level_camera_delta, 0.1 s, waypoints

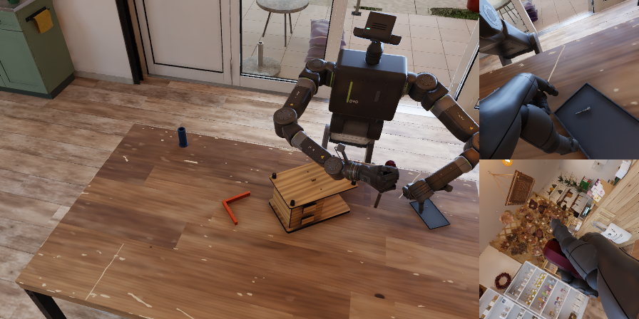R 519 880 886, 96 -28 9, 7 -11 -99, 0, tips 66 97 77, 21 33 81, 5 28 67, -11 26 61, -27 36 71. L 746 1272 1077, 28 96 -2, -8 0 -100, 55, tips 16 -1 125, 15 -97 126, 6 -43 74, -10 -40 66, -21 -39 60. Base. Camera 2065, -1 69 73, 100 1 0

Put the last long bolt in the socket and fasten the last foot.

R500500500500500501500t498499504i500500495m500501493r500502496l500500496 L507503500500500500488t500491491i500510494m500500500r500500499l500500500 B500500500
